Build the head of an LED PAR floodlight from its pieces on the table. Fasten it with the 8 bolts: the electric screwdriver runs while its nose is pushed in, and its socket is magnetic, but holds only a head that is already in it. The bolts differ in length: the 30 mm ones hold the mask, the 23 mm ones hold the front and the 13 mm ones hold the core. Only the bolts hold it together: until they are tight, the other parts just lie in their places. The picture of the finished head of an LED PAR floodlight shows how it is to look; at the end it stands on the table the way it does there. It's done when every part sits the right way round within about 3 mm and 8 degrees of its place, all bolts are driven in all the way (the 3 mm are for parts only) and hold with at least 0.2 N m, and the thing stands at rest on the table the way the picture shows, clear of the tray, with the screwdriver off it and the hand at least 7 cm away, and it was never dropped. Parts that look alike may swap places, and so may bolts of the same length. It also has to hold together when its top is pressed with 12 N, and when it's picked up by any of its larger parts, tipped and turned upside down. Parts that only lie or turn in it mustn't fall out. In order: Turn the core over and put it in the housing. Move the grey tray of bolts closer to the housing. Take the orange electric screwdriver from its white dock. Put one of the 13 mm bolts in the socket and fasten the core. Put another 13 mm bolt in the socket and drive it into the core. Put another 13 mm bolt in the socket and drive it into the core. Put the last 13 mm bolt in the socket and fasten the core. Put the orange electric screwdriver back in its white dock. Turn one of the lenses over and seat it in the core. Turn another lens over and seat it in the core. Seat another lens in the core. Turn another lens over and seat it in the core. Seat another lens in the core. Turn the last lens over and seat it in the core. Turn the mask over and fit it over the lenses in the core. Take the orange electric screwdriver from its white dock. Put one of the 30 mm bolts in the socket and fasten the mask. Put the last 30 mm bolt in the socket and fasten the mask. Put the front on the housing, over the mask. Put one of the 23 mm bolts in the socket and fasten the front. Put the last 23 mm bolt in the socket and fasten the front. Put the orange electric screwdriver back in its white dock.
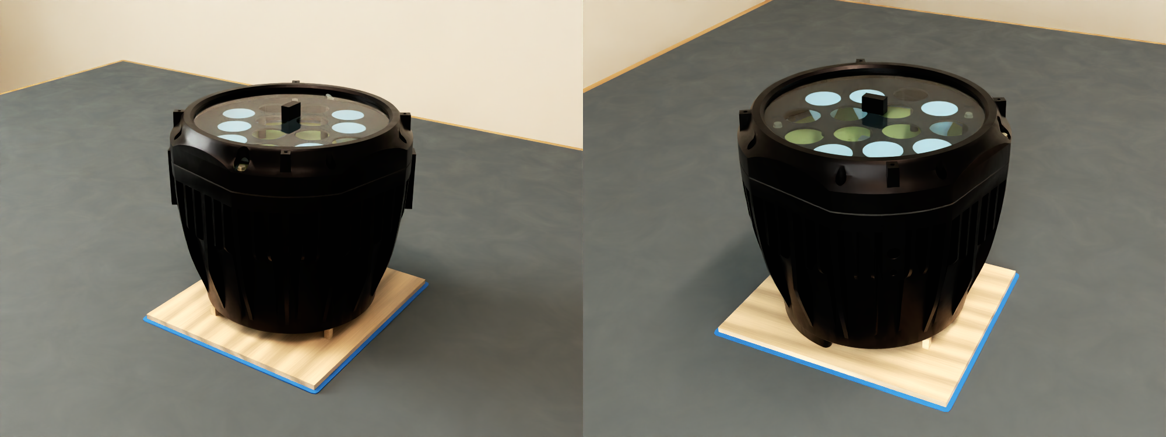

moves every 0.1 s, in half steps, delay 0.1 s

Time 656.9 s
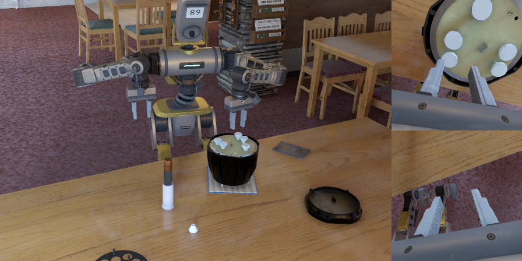C526 R453688669500600500405500468045e391656699 L550693660500600500414500449039e594655714

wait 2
B500500498
R496500501 L496500497 B500500492
R487500506500504500500 L485500493500504500500 B500500482
R475500512500508500500 L472500489500506500500 B500500472
R469500514500508500500 L464500487500508500500 B500500462
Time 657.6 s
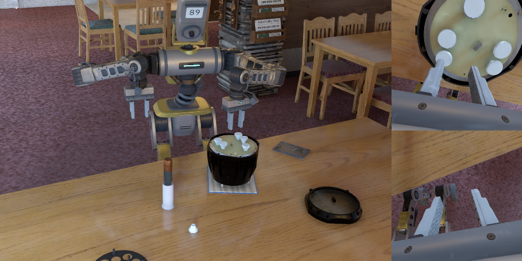C526 R449688671500600500404500471045e388656703 L546693658500600500412500452039e591655711

R469500514500508500500 L464500487500510500500 B500500453
R470500517500508500500 L465500489500508500500 B500500445
R472500517500508500500 L467498492500508500500 B500500438
R476500518500506500500 L469498494498508500500 B500500432
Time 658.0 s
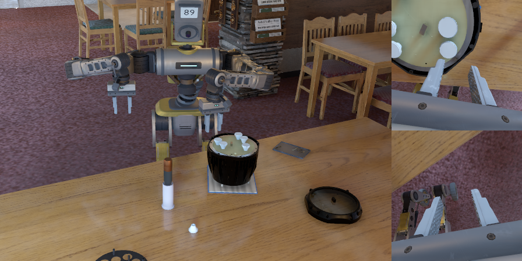C526 R429688682500600500400500491045e376656725 L521693650500600500404500471039e574655696

R481500517500506500500 L472500497498506500500 B500500427
R485500515500506500500 L476500500500504500500 B500500423
R490500512 L482500501500504500500 B500500421
R492500509502504500500 L486500501 B500500420
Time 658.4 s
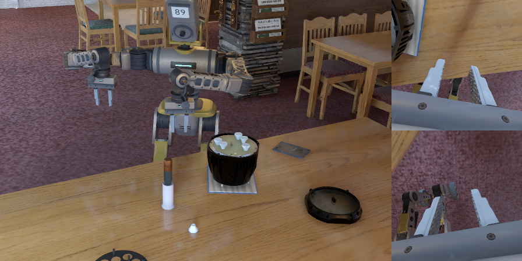C526 R405688706500600500402500520045e365656767 L483693649500600500400500500039e543654678

R495500505 L492500500500502500500 B500500420
B500500421
R502500500 L502500500 B500500424
R505500495500498500500 L506500499 B500500428
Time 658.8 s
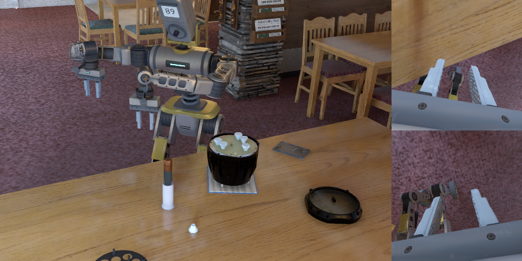C526 R390688731500600500410500545045e367656799 L451693656500600500403500525039e517654670

R504500489500496500500 L511500496500498502500 B500500433
R505500485500496500500 L516500493500496502500 B500500439
R506500481500496500500 L520500490500494500500 B500500447
R506500477500494500500 L525500486500494500500 B500500455
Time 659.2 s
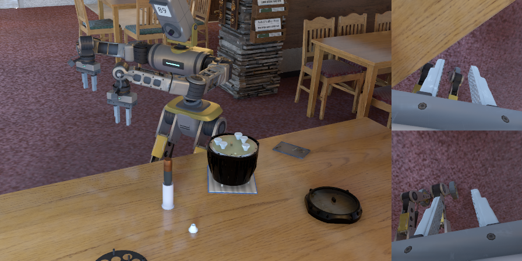C526 R385688749500600500418500558045e371657816 L433693665500600500409500541039e503655667

R507500473500492500500 L528502483500492500500 B500500464
R508500471500492500500 L530500481500492500500e529496485 B500500473
R506500467500492500500 L532500480500492500500 B500500483
R507500465500492500500 L535500478500492500500
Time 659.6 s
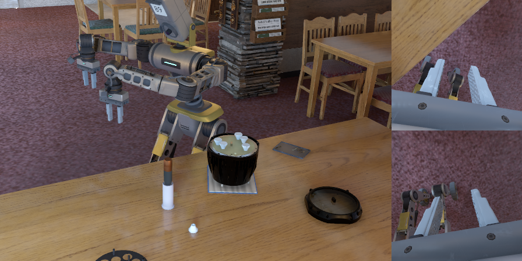C526 R383688756500600500422500563045e375656824 L426693669500600500411500546039e496655664

R506500467500492500500 L532502480500492500500
R505500472500492500500 L525500484500492500500
R503500484 L516500491
R501500494
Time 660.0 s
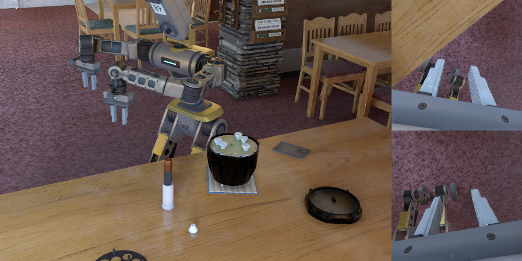C526 R384688750501600500419500559045e373656817 L432693665499600500409500541039e502655661

L502500498
hold
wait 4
B504500500
B514500500
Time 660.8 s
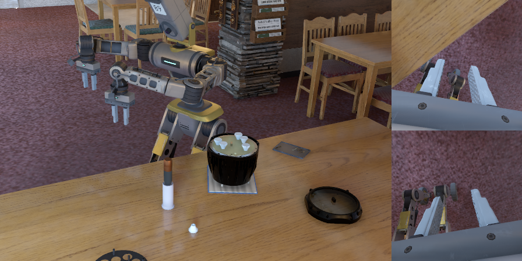C526 R385688750501600500419500559045e373656817 L433693665500600500409500541039e503655661

B529500499
L496504497 B543500498
R496502499 B553500498
L498502500 B558500499
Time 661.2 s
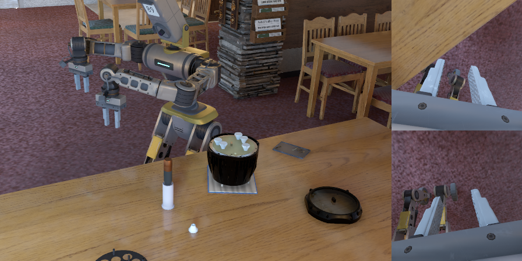C526 R373688737500600500419500559045e362656805 L421693652500600500409500542039e491655648

R500500500 B558500499
B553500498
B543500498
B531500499
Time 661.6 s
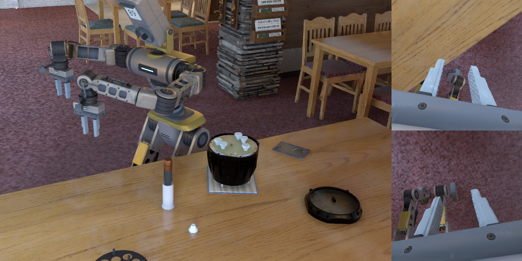C526 R359689722501600500419500559045e350656791 L406693636500600500409500542039e478655634

B516500500
R502498500 L504498501
hold
R502500500 L502498500
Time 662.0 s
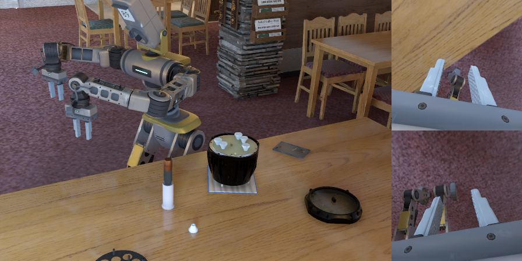C526 R355688717501600500419500559045e344656785 L403693632500600500409500542039e473655627

hold
hold
hold
hold
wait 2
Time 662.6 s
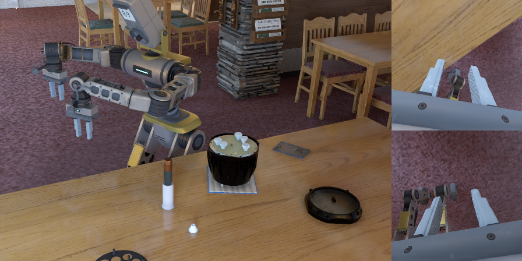C526 R355689717501600500419500559045e344656785 L403693632500600500409500542039e473655627

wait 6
L500500498
L506496491500496500500
L512492480502490500500e515484495
L520488467504484501500
L527486454504476501500e528484491
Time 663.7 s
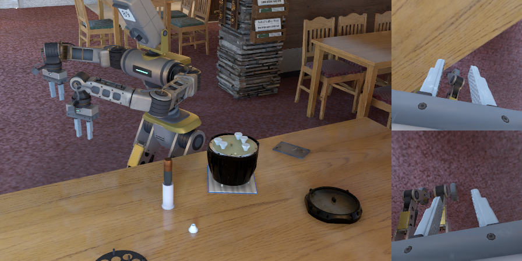C526 R355689717501600500420500559045e344656785 L405692629500600501407499537039e476653626

L538484440504468499500
L548486430504464499500
L557494425506460499500
L561504424504458499505
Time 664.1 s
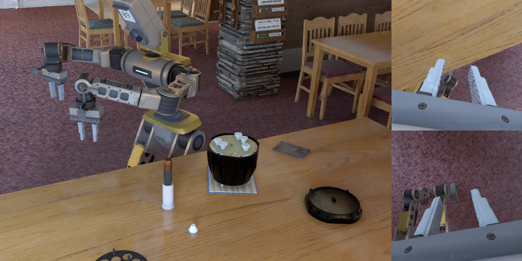C526 R355689717501600500420500559045e344657785 L412689618499600503402499518039e481652625

L563512424504460499500
L565518425502462500500e550504491
L569522427502460500500
L572526432502462498506
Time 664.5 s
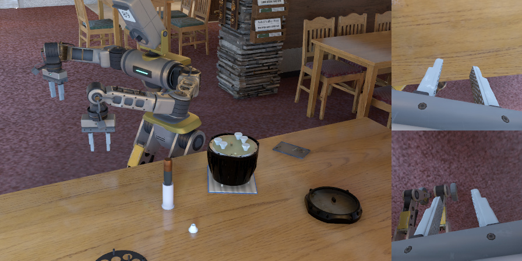C526 R355688717501600500420500559045e344656785 L427691599498600506401499484044e495653622

L577530437502462498500
L580530444500464498500
L581532448500464498500
L581534450500466498500
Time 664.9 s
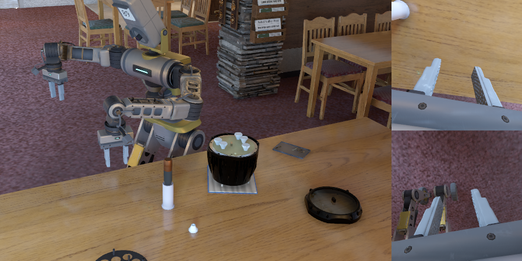C526 R355689717501600500419500559045e344656785 L442697587497600507409500460050e503656622

L582536452498466498500e552506506
L585536457498466498500
L587538461498468498500
L586544463498468498500
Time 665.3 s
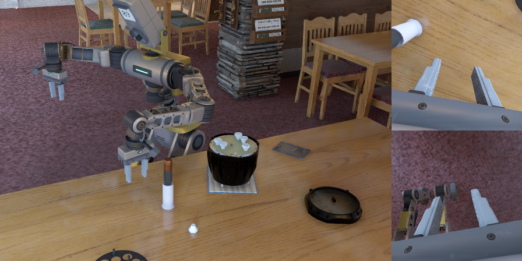C526 R355689717501600500419500559045e344656785 L460705577497600506422501437050e514658623

L586546465496468497500
L585546469496470497500
L586546477496472497500
L585548481498472498500
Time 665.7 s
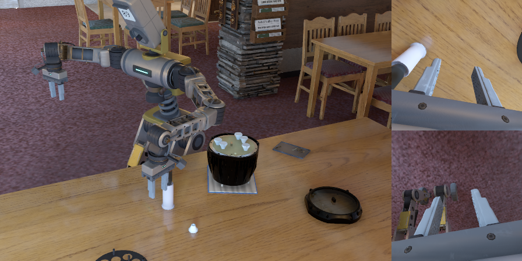C526 R355689717501600500419500559045e344656785 L481716569497600504441501419050e526662626

L583552481498472498500
L579556482497474495500
L568556486497478495500
L555552490496484497500
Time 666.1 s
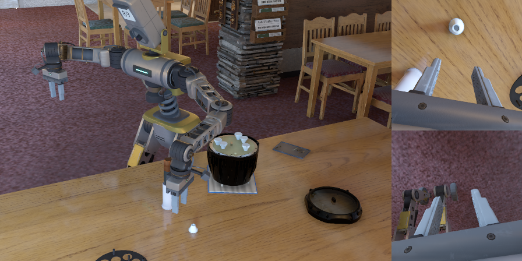C526 R355689717501600500419500559045e344656785 L498727565499600502459501409050e531665629

L540542493498488500500
L527532495498492500500
L513522498
L504512501
